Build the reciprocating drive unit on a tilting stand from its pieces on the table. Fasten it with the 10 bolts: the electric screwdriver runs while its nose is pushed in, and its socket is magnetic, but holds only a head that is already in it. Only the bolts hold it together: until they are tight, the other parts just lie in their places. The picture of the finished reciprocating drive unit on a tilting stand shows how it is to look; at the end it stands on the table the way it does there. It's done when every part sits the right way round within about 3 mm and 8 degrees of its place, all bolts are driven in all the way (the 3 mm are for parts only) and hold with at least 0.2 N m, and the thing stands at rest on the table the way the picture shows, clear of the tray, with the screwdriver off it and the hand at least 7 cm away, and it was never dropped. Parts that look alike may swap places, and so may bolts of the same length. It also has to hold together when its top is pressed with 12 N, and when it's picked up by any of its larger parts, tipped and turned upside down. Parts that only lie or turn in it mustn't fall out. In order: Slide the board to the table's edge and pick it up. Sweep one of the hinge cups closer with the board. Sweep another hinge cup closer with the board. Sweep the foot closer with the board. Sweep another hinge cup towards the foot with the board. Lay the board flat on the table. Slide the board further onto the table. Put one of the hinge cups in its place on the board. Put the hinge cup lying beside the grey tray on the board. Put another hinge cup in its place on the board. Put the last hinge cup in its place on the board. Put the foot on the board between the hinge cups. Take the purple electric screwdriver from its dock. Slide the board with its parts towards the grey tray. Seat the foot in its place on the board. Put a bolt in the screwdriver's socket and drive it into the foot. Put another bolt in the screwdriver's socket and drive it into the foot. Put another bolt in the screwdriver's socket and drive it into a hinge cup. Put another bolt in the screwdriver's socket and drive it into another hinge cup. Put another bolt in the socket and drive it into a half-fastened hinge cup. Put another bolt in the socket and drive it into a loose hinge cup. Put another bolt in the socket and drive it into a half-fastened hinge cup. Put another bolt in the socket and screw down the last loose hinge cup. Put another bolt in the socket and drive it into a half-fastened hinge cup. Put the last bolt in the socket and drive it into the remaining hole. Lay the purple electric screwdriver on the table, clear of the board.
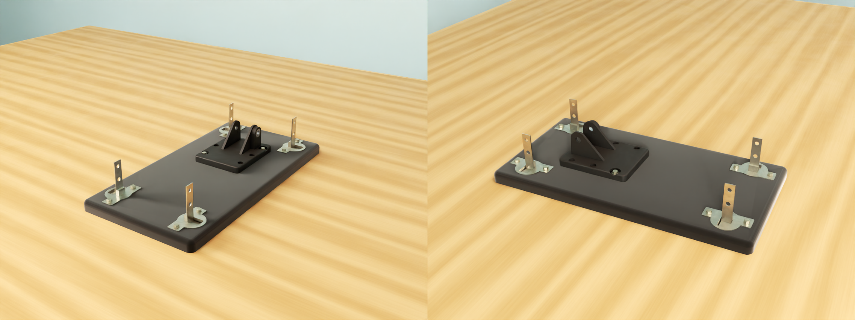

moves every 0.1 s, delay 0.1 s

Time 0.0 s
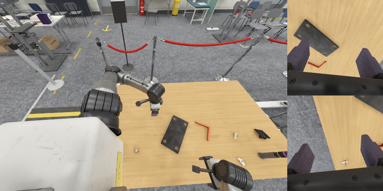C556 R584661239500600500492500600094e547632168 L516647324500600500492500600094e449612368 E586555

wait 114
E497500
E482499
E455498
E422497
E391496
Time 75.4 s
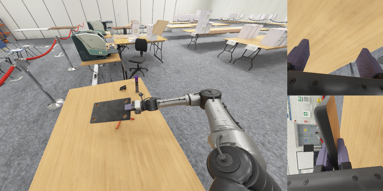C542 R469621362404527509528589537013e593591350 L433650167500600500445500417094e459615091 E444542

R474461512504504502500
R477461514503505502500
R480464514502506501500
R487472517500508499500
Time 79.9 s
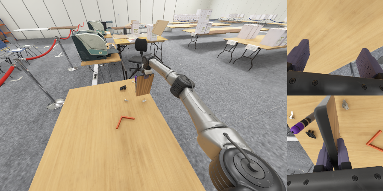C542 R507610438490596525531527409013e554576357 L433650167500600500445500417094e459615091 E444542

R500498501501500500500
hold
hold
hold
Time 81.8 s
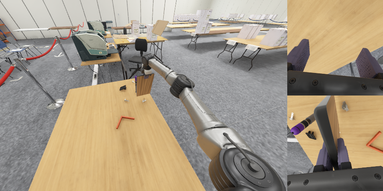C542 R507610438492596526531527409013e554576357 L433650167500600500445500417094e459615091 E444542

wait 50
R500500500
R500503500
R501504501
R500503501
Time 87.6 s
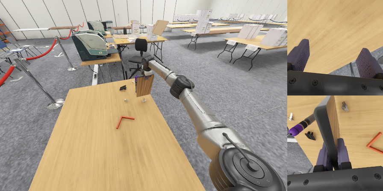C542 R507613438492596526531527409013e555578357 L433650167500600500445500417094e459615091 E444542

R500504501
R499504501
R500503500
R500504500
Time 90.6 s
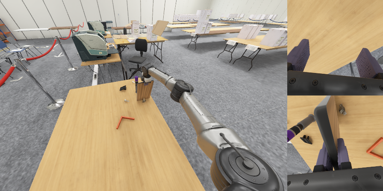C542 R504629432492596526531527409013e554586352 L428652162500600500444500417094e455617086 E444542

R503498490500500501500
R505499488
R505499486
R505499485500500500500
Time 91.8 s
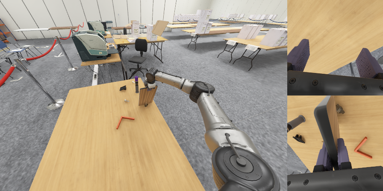C542 R511629410491596527531528409013e582584348 L428652162500600500444500417094e455617086 E444542

R508499478
R509499478
R509499478
R508498477
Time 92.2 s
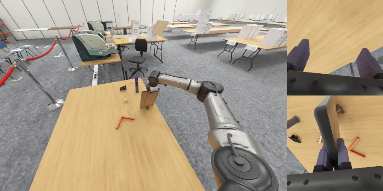C542 R514629401491596527530528409013e589582346 L428652162500600500444500417094e455617086 E444542

R507499476
R506499476
R507500477
R507499478
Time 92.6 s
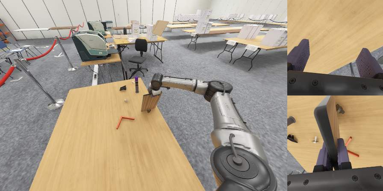C542 R517629391491596527531528409013e596579344 L428652162500600500444500417094e455617086 E444542

R507499478
R506499477
R507499477
R508499478
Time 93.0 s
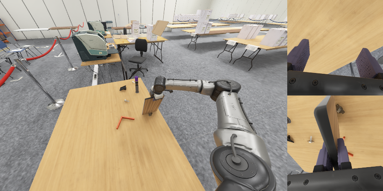C542 R521629380491596527531528409013e603575340 L428652162500600500444500417094e455617086 E444542

R509499478
R509498478
R508498478
R507499478
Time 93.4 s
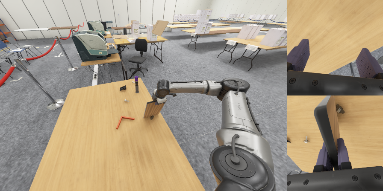C542 R524629371491596527531528409013e606572338 L428652162500600500444500417094e455617086 E444542

R508499477
R508500476
R507499479
R506499483
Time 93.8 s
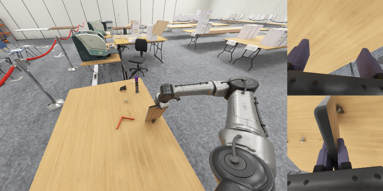C542 R528629360491596527531528409013e611568334 L428652162500600500444500417094e455617086 E444542

R505499488499500500500
R503499493
hold
hold
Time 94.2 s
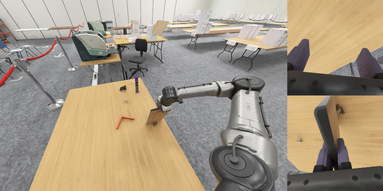C542 R529629355491596526531527409013e613567333 L428652162500600500444500417094e455617086 E444542

hold
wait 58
R500498500
R500497501
R499495503
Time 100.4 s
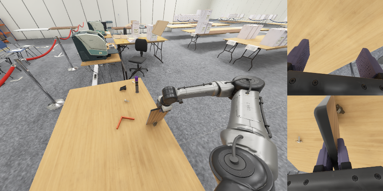C542 R529628356491596525531527409013e613567333 L428652162500600500444500417094e455617086 E444542

R498492506
R498489508
R498483509
R497477509502500501500e499504501
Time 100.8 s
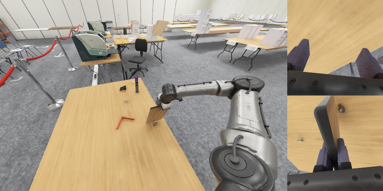C542 R529624358491596525531527409013e612567333 L428652162500600500444500417094e455617086 E444542

R495471509
R491470511502499501500
R487477515502498501500
R481484520503497502500
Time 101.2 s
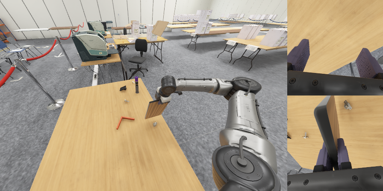C542 R526615362490596527531528409013e611569334 L428654162500600500444500417094e455617086 E444542

R474493526504495502500
R469499530505494502500e473517517
R466503532505494503500
R466503532505493503500
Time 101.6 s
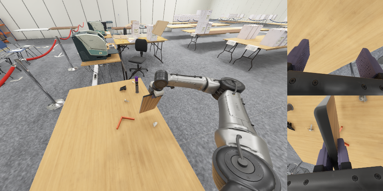C542 R514612374486594531537534414013e602574340 L428653162500600500444500417094e455617086 E444542

R465502532506493503500
R464503532506494503500
R464503533506493503500
R465502534506493503500
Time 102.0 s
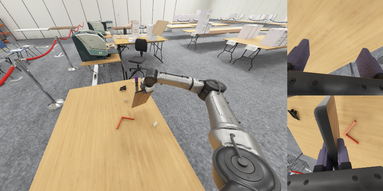C542 R499613388479591535544541420013e588580346 L428652162500600500444500417094e455617086 E444542

R466502533506494503500
R467502532505494502500
R469502531504495502500
R473502530504497502500
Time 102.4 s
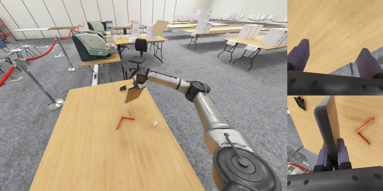C542 R484615402473588539550547428013e573585350 L428652162500600500444500417094e455617086 E444542

R477503527
R480504526502499501500
R482504525
R482505525
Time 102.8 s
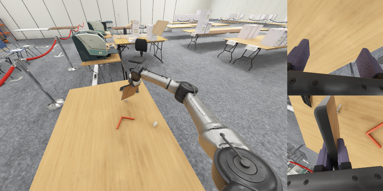C542 R475617413471587540551549430013e559588351 L428652162500600500444500417094e455617086 E444542

R481504524
R481504524
R483503522
R486503518
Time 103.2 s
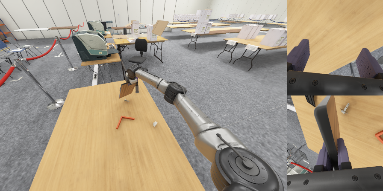C542 R466621425471587540551549430013e539587350 L428652162500600500444500417094e455617086 E444542

R490501513
R494500509
hold
hold
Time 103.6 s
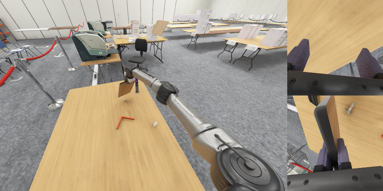C542 R463621428470587540551550430013e531586348 L428652162500600500444500417094e455617086 E444542

hold
hold
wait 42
R500501501
R500503501
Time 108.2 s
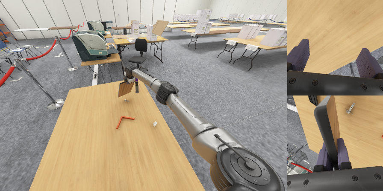C542 R463621428471587540551550430013e531586348 L428652162500600500444500417094e455617086 E444542

R499505501
R499504500
R499504501
R500504501
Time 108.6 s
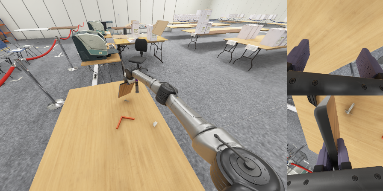C542 R463624428471587540551550430013e531587348 L428652162500600500444500417094e455617086 E444542

R499505501
R499504501
R500504500
R500504500
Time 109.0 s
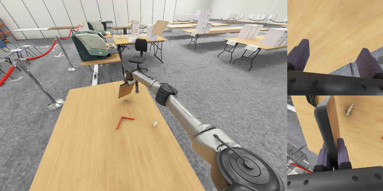C542 R463626428471587540551550430013e530588347 L428652162500600500444500417094e455617086 E444542

R500504501
R499503501
R499503501
R500504501
